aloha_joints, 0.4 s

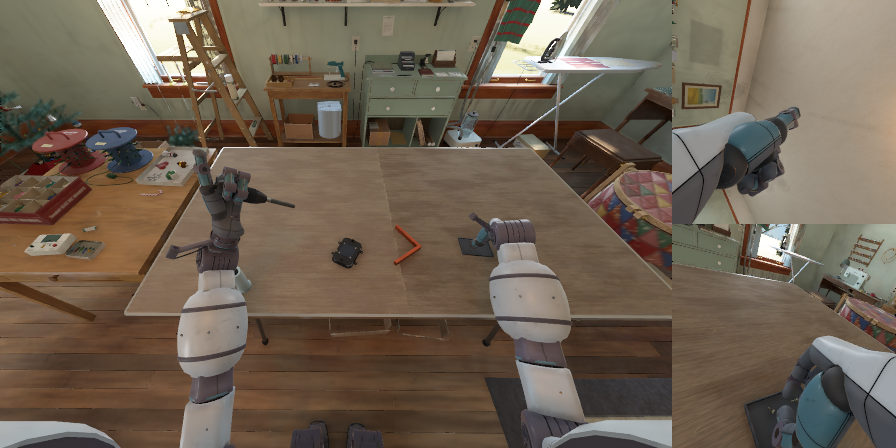R joints 20 25 11 101 4 -73 50, 654 -530 800, 18 10 -98, 62 -78 4, 2, tips 24 43 134, 27 75 135, 8 55 91. L joints 13 4 9 117 146 -56 3, 496 181 1217, -29 -64 71, -91 -4 -42, 0, tips 87 -116 98, 31 -47 93, 7 -45 86. Torso joints 522. Base. Head 0 50. Camera 161 0 1492, 64 0 -77, 0 -100 0
[0.232, 0.072, 0.151, 2.036, 2.554, -0.973, 0.047, 0.00, 0.087, -0.116, 0.098, 0.031, -0.047, 0.093, 0.007, -0.045, 0.086, 0.346, 0.439, 0.184, 1.765, 0.066, -1.278, 0.876, 0.02, 0.024, 0.043, 0.134, 0.027, 0.075, 0.135, 0.008, 0.055, 0.091, 0.522, 0.000, 0.000, 0.000, 0.000, 0.874]

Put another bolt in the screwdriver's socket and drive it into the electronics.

[0.234, 0.072, 0.151, 2.036, 2.554, -0.976, 0.046, 0.00, 0.083, -0.118, 0.098, 0.032, -0.048, 0.088, 0.007, -0.047, 0.082, 0.339, 0.434, 0.184, 1.752, 0.063, -1.259, 0.877, 0.03, 0.024, 0.041, 0.133, 0.027, 0.075, 0.135, 0.008, 0.054, 0.093, 0.522, 0.000, 0.000, 0.000, 0.002, 0.876]
